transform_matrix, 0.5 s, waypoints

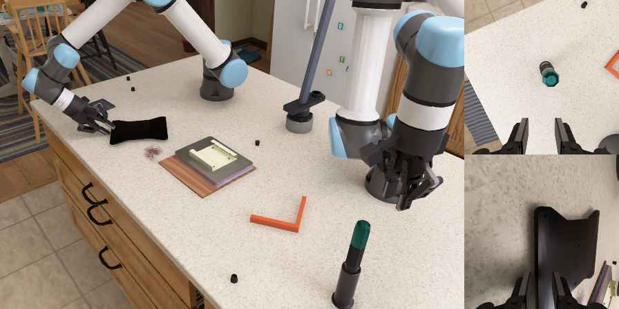R 580 -405 34, -62 35 -70, -61 35 71, 24. L 458 598 311, 0 0 -100, -37 -93 0, 30. Camera 1036 817 761, -54 -62 -57, -76 65 1
right matrix: -0.493 -0.612 -0.618 0.580 -0.870 0.349 0.348 -0.405 0.002 0.710 -0.704 0.034; gripper: 0.024
left matrix: 0.930 -0.366 0.005 0.458 -0.366 -0.930 0.002 0.598 0.004 -0.004 -1.000 0.311; gripper: 0.030

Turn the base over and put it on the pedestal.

right matrix: -0.493 -0.612 -0.619 0.576 -0.870 0.348 0.348 -0.403 0.002 0.710 -0.704 0.033
left matrix: 0.931 -0.366 0.004 0.458 -0.366 -0.931 0.001 0.599 0.004 -0.003 -1.000 0.311
